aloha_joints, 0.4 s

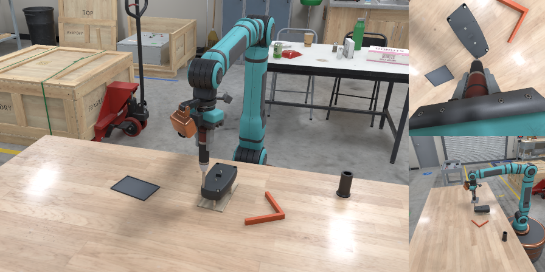R joints 8 -3 100 0 83 19, 621 -76 232, 1 0 -100, 45 89 0, 33. Camera 1648 191 787, -87 -23 -44, -26 97 1
[0.135, -0.057, 1.744, 0.001, 1.445, 0.330, 0.30]

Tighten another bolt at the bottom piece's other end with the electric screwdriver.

[0.134, -0.055, 1.753, 0.002, 1.435, 0.330, 0.00]
